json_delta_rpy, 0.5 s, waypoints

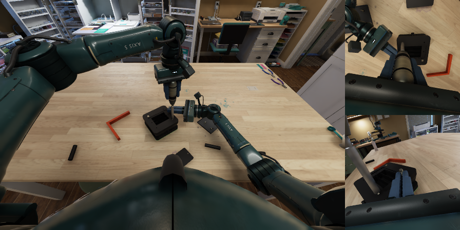R 540 12 840, 18 98 -10, 98 -18 0, 3. L 486 2 979, 0 0 -100, -34 94 0, 33. Base. Head 0 48. Camera 107 0 1280, 67 0 -74, 0 -100 0

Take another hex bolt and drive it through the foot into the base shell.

{"right": {"position": {"x": -0.1, "y": -0.9, "z": -6.8}, "rotation": {"roll": -1.0, "pitch": 0.5, "yaw": -0.1}, "grip": 0.05}, "left": {"position": {"x": 0.0, "y": 0.0, "z": -5.0}, "rotation": {"roll": -0.2, "pitch": 0.2, "yaw": 0.0}, "grip": 0.00}, "base": {"forward": 0.1, "left": 0.0, "turn_left": 0.0}, "head": {"pan": 0.1, "tilt": 0.0}}
